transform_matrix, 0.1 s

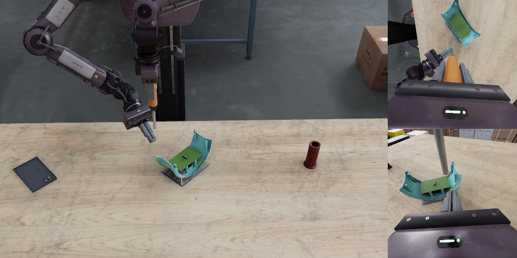R 403 -36 111, 72 51 -46, 58 -82 0, 2. L 414 -22 322, -1 0 -100, 100 1 -1, 35. Base. Camera 1564 95 1176, -75 1 -66, 2 100 0
right matrix: 0.380 0.575 0.724 0.403 0.267 -0.818 0.509 -0.036 0.885 0.000 -0.465 0.111; gripper: 0.002
left matrix: -0.007 1.000 -0.005 0.414 1.000 0.007 0.004 -0.022 0.004 -0.005 -1.000 0.322; gripper: 0.035
base: 0.000 0.000 0.000

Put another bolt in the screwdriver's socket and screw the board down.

right matrix: 0.382 0.575 0.724 0.404 0.267 -0.818 0.509 -0.036 0.885 0.000 -0.466 0.110; gripper: 0.000
left matrix: -0.006 1.000 -0.004 0.413 1.000 0.006 -0.003 -0.036 -0.003 -0.004 -1.000 0.312; gripper: 0.000
